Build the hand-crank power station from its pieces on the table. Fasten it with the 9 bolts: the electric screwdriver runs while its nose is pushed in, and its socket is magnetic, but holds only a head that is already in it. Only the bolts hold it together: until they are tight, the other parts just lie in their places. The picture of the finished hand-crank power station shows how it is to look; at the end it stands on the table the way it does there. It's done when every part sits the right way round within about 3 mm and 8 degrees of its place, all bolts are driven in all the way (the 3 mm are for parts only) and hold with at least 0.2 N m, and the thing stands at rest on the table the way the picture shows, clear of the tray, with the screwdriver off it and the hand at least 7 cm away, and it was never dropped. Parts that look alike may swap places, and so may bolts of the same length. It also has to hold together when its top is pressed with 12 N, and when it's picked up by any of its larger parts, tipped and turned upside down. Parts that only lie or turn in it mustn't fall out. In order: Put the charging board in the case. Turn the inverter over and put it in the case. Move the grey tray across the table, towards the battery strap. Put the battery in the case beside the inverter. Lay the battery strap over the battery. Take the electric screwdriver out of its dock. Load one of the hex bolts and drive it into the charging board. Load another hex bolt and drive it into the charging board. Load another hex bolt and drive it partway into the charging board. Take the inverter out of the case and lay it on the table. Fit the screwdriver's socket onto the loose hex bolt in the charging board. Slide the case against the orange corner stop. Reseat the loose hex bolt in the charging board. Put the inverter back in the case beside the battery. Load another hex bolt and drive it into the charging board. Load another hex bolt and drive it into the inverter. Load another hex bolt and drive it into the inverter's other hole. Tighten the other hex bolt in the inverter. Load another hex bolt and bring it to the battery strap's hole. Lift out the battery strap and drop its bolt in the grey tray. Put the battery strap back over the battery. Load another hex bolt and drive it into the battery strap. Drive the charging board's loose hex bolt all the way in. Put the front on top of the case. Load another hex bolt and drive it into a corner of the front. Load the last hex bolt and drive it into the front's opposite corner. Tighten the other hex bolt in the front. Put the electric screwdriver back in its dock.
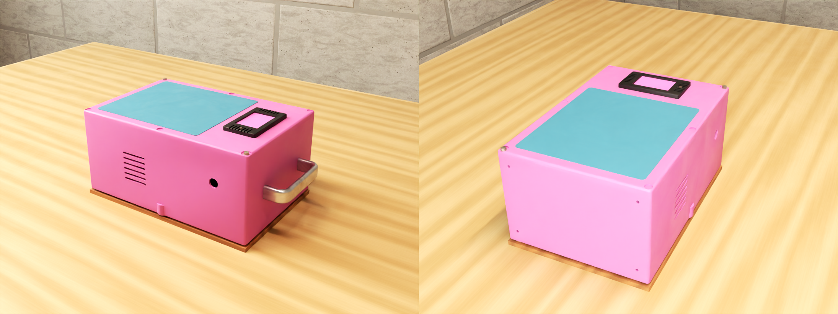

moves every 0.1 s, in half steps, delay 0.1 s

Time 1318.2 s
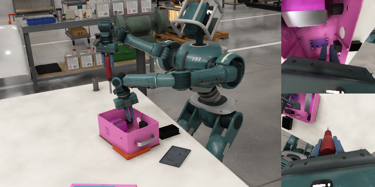C522 R450626667499600498406500534034e463599737 L480680612522598499592479532010e538621588

L506540500504512496500
L506536500502514498500
L508534500502512498500
L508530500502510498500
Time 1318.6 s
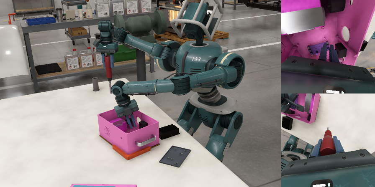C522 R450626667499600498406500534034e463599737 L481689611525597500594475522010e538626588

L506522500500508498500
L504512500
L502506502500502500500
hold
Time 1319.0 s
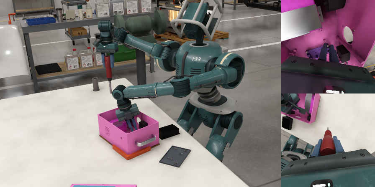C522 R450626667499600498406500534034e463599737 L482694611527596499595474517010e538628589

hold
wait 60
L500502500500502500500
L502506498502506498500
L504508498502506498500
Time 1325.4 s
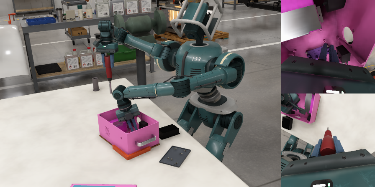C522 R450626667499600498406500534034e463599737 L482695611527596499595474516010e538629589

L504510500
L502508500
L502508500
L502506500
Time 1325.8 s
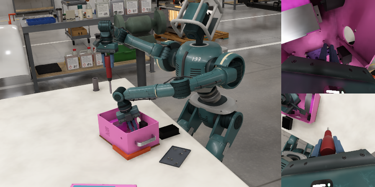C522 R450626667499600498406500534034e463599737 L483696611527596499595473513010e538630589

L502506500
L502504500
hold
hold
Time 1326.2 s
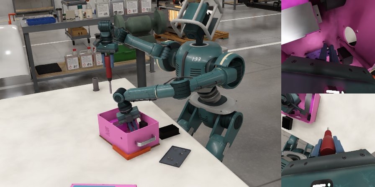C522 R450626667499600498406500534034e463599737 L483698611527596499595473513010e538630588

hold
hold
hold
hold
hold
L500500500500500500490
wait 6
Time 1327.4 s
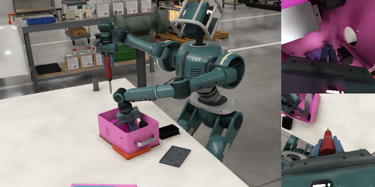C522 R450626667499600498406500534034e463599737 L483698611528596499595473513005e538630588

hold
hold
hold
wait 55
L500500500498488500500
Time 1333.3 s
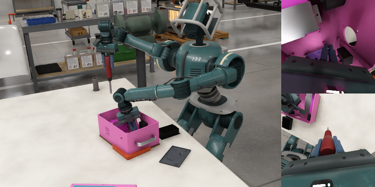C522 R450626667499600498406500534034e463599737 L483698611527596500595473513005e538630588

L500502500498476502500
L500502500498480502500
hold
hold
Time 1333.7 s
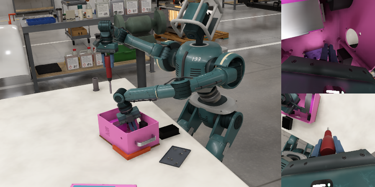C522 R450626667499600498406500534034e463599737 L483698611527596501594474524005e538630588

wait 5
L500502500500496500500
L500502500500484500500
L500502500498476502500
L500502500500482502500
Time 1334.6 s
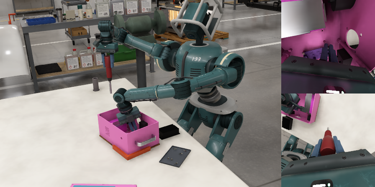C522 R450626667499600498406500534034e463599737 L483698611526596502592474529005e539631587

hold
hold
hold
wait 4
L502500500500494500500
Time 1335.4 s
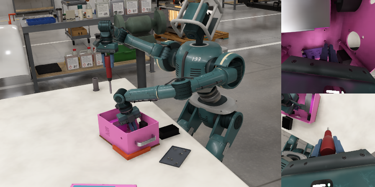C522 R450626667499600498406500534034e463599737 L483698611525597503590475536005e539631587

L500500500498480502500
L500500500498476502500
hold
L502500500
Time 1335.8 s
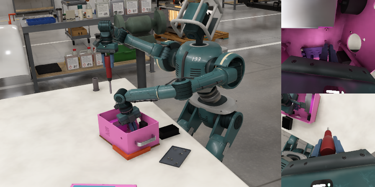C522 R450626667499600498406500534034e463599737 L483698611524597505586477546005e540630586

hold
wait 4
L502500500502498500500
L502502500500488500500
L500502500500476500500
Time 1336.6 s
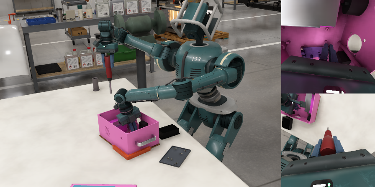C522 R450626667499600498406500534034e463599737 L483698611524597505585477548005e540630585

L500502500500480500500
hold
hold
hold
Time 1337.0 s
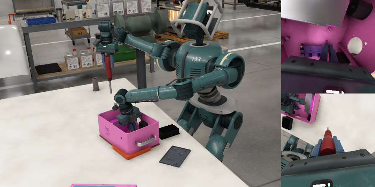C522 R450626667499600498406500534034e463599737 L483698611523597507579477557005e540631585

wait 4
L502502500500496502500
L500502500498484502500
L500502500498478502500
L500502500500484502500
hold
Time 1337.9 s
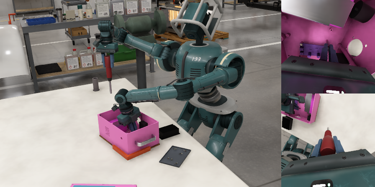C522 R450626667499600498406500534034e463599737 L482698611521597508573479565005e541630584

L502502500502498500500
hold
hold
hold
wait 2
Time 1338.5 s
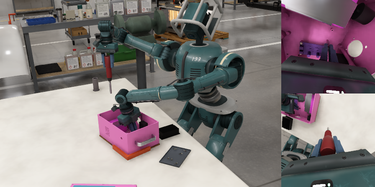C522 R450626667499600498406500534034e463599737 L482698611520598509571479567005e541630583

L500502500500494500500
L500502498498480502500
L500502498498478502500
L500502498500486500500
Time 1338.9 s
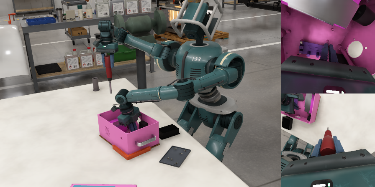C522 R450626667499600498406500534034e463599737 L482698611520598509567480571005e542630583

hold
hold
hold
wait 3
L502502500500500502500
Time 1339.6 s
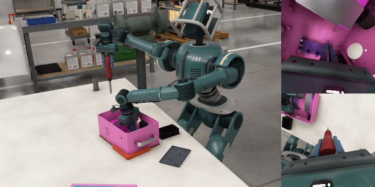C522 R450626667499600498406500534034e463599737 L482698611519598510563480575005e542630582

L500502500500490502500
L500500498498478502500e506492492
Re500500500 L500500498498480502500
hold
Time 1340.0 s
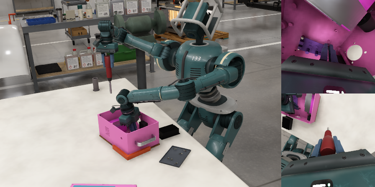C522 R450626667499600498406500534034e463598737 L482698611517598511555482581005e543630581

hold
hold
hold
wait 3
L500502500500496500500e500494498
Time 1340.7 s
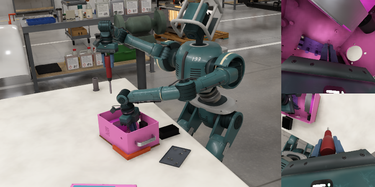C522 R450626667499600498406500534034e463599737 L482698611516598511554482582005e543630581

Re500500500 L500502500500486502500
L500502498498478502500e506496490
Re500492504 L500502498500482502500
Le504506496
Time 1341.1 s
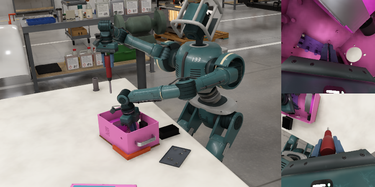C522 R450626667499600498406500534034e463599737 L482698610515598512546483587005e543628580

hold
hold
hold
hold
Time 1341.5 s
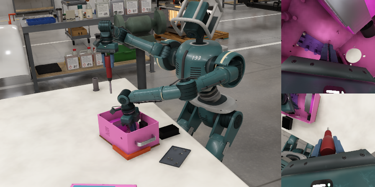C522 R450626667499600498406500534034e462598738 L482698610514598512543483588005e544629580

hold
hold
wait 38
L500502500500500500514
L500502500500500500505
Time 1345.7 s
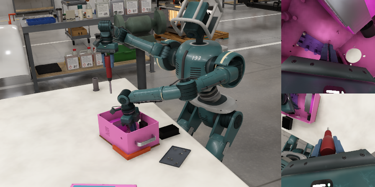C522 R450626667499600498406500534034e462598738 L482698610514598512543483588005e544629579

hold
L500500498
hold
hold
hold
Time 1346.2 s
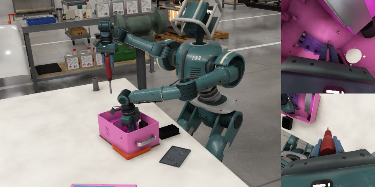C522 R450626667499600498406500534034e462598738 L482698610514598513543482588010e544629580

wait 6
L500500500500506500500
L500498500500520498500
L502498502502532498500
L502500504504538498500
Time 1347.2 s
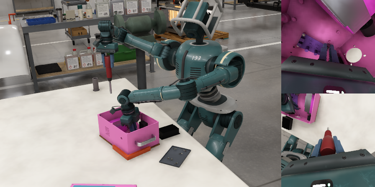C522 R450626667499600498406500534034e462598738 L482698610515598512549482586010e543629580

L502500502504538498500
L500500502504538496500
L502500502502538496500
L502500502502538498500
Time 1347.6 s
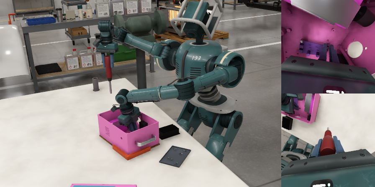C522 R450626667499600498406500534034e462598738 L482698611520597510570479569010e541630583

L504500500502538498500
L502500500504538498500
L502500500504538496500
L502500500502536496500
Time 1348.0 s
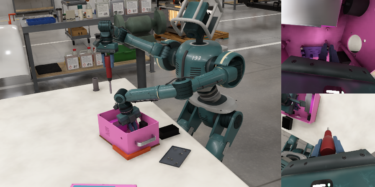C522 R450626667499600498406500534034e462598738 L483698611524597505586476546010e540630586

L504500502502536498500
L504498500504538498500
L502498500504532498500
L500500500500516498500
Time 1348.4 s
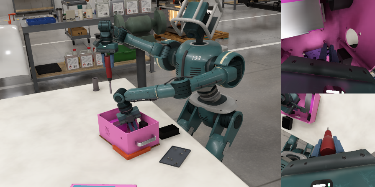C522 R450626667499600498406500534034e462598738 L483698611527596501594474520010e538630588

hold
L500500500500500500500
hold
hold
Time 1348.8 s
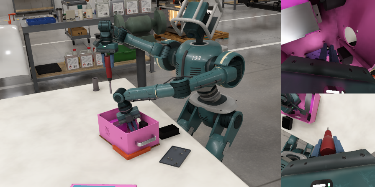C522 R450626667499600498406500534034e462598738 L483698611528596499595473513010e538630589

hold
hold
L502500500500500500490
hold
L500500500
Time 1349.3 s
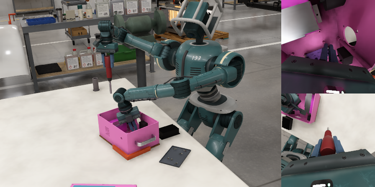C522 R450626667499600498406500534034e462598738 L483698611527596499595473513005e538630588

L500502500
hold
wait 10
L500502500500496500500
L498502500496458504500
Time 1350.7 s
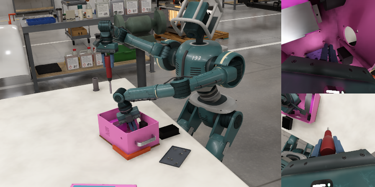C522 R450626667499600498406500534034e462598738 L483698611528596499595473513005e538630589

L494502498492412508500
L494502498490386508500
L494502496492386508500
L498502496494422506500
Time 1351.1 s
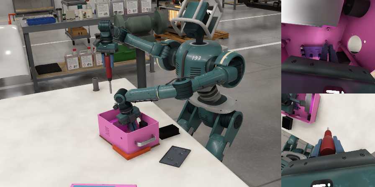C522 R450626667499600498406500534034e462598738 L482698611522597507577478560005e540630585

hold
hold
L500502500500500500500
hold
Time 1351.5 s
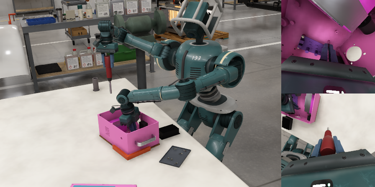C522 R450626667499600498406500534034e462598738 L482698611516598511552482583005e543630581

hold
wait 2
L502502500500500500514
L500502500500500500505
hold
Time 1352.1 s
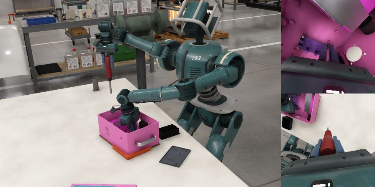C522 R450626667499600498406500534034e462598738 L482698611516598511552482584013e543630581

hold
hold
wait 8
L502500500502510500500
L502500500502524498500
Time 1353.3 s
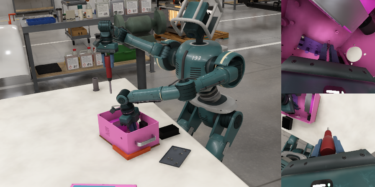C522 R450626667499600498406500534034e462598738 L482698611516598511552482583010e543630581

L502498502504534498500
L502498502504538498500
L502500502502538498500
L502500502502538496500
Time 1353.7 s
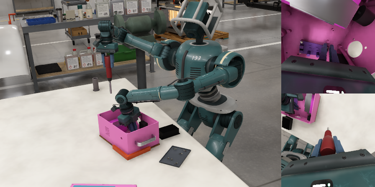C522 R450626667499600498406500534034e462598738 L482698611520598509571479567010e542630583

L502500500502538496500
L502500500504536498500
L504500500504536498500
L502500500502538498500
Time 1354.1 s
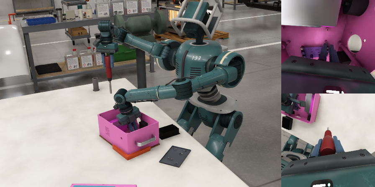C522 R450626667499600498406500534034e462598738 L483698611524597505586476545010e540630586

L502500502502536496500
L502500502502534496500
L502500500502528498500
L502498500502522500500
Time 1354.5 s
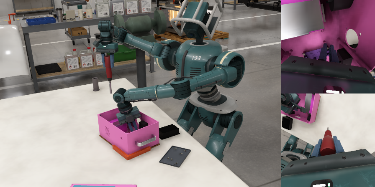C522 R450626667499600498406500534034e462598738 L483698611527596500594473521010e538630588

L502498500502514500500
hold
hold
hold
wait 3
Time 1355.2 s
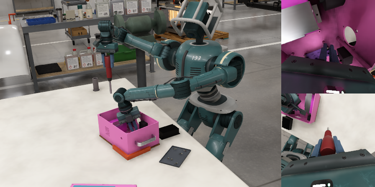C522 R450626667499600498406500534034e462598738 L483698611527596499595473513010e538630588

hold
L500500500500500500491
hold
hold
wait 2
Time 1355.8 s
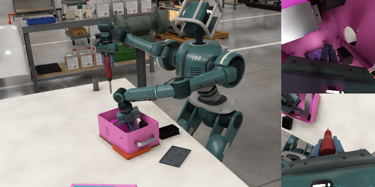C522 R450626667499600498406500534034e462598738 L483698611527596499595473513005e538630588

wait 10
L500500500498488500500
L498502500496454502500
L496502500494428506500
L496502498494430506500
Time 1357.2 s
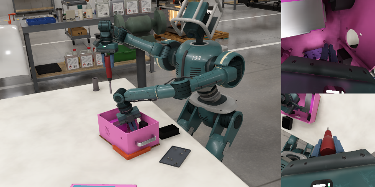C522 R450626667499600498406500534034e462598738 L483698611526597503591475533005e539630588

L498502498496450504500
L500502498498474502500
L502502498500492500500
hold
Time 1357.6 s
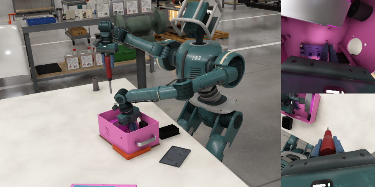C522 R450626667499600498406500534034e462598738 L482698611522597507577478560005e541630584

L502502500
hold
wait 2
L502502500500500500515
L502502500500500500505
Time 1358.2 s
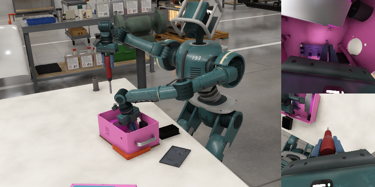C522 R450626667499600498406500534034e462598738 L482698611522597508577478560005e541630584

hold
hold
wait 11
L500498500
L498496500
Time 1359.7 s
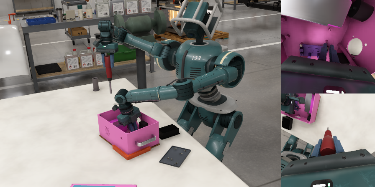C522 R450626667499600498406500534034e462598738 L483698611522597508577478560010e541631584

L498494500500504500500
L498492500502508500500
L498490498502512500500
L500492500502516498500
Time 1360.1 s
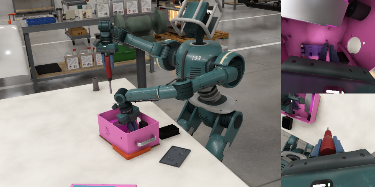C522 R450626667499600498406500534034e462598738 L482696611522597508579477557010e540630585

L500494500500520498500
L502498500502524498500
L502498500502524498500
L502498500502524498500
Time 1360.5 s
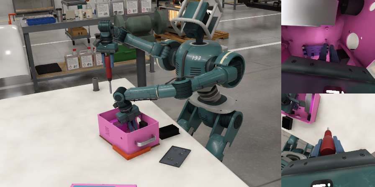C522 R450626667499600498406500534034e462598738 L482695611525597505586476544010e539629586

L500496502502524498500
L500496500502522498500
L500498500502522500500
L500498500502522500500
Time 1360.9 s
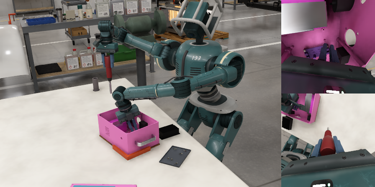C522 R450626667499600498406500534034e462598738 L482695611527596502592474528010e538629588

L500498502500518498500
L500498502500512498500
hold
L500500500500502500500
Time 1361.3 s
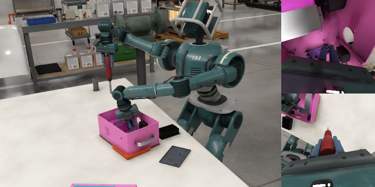C522 R450626667499600498406500534034e462598738 L482695612528596500595473517010e538629589

hold
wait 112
L500498500
L498490500
L494480500
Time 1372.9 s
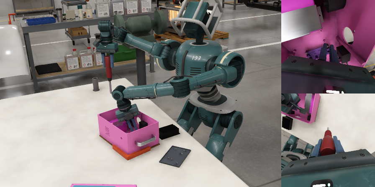C522 R450626667499600498406500534034e462598738 L482695612528596500595473517010e538629589

L490466500
L486452499
L486436499
L488424502500500500540
